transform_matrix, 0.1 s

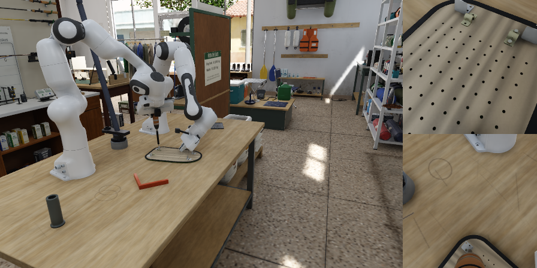R 256 38 218, -39 40 -83, 69 72 3, 33. L 405 59 26, -54 -47 -70, -65 76 -1, 1. Camera 1134 -1221 605, -40 86 -32, 91 42 -2
right matrix: -0.612 0.690 -0.386 0.256 0.560 0.723 0.405 0.038 0.558 0.031 -0.829 0.218; gripper: 0.033
left matrix: -0.541 -0.647 -0.538 0.405 -0.447 0.763 -0.467 0.059 0.712 -0.012 -0.702 0.026; gripper: 0.001

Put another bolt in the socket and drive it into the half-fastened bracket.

right matrix: -0.611 0.691 -0.386 0.256 0.560 0.723 0.405 0.038 0.559 0.031 -0.829 0.219; gripper: 0.023
left matrix: -0.529 -0.647 -0.550 0.404 -0.449 0.763 -0.466 0.059 0.720 0.000 -0.694 0.022; gripper: 0.005
